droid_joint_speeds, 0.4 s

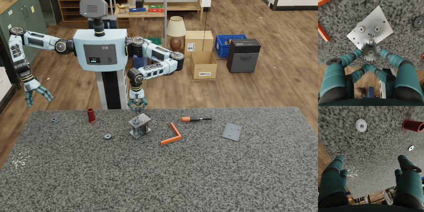R joints 29 108 -32 127 -69 60 114, 392 -330 205, 23 28 -93, -3 96 28, 112, tips 19 -66 131, 19 66 131, -19 66 131, -19 -66 131. L joints 76 63 -74 119 88 -98 149, 403 236 165, -5 1 -100, 5 -100 -1, 36, tips 19 26 130, 19 -27 130, -19 -8 128, -19 1 127. Torso joints 659. Base. Camera 1596 346 1146, -77 1 -63, 2 100 0

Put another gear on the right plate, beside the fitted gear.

[0.00, 0.00, 0.00, 0.00, 0.00, 0.00, 0.00, 0.00, 0.000, 0.000, 0.000, 0.000, 0.000, 0.000, 0.000, 0.000, 0.000, 0.000, 0.000, 0.000, -0.11, -0.02, -0.06, -0.02, -0.12, 0.11, -0.01, 0.81, 0.000, 0.000, 0.000, 0.000, 0.000, 0.000, 0.000, 0.000, 0.000, 0.000, 0.000, 0.000, 0.000, 0.000, 0.000, 0.000]
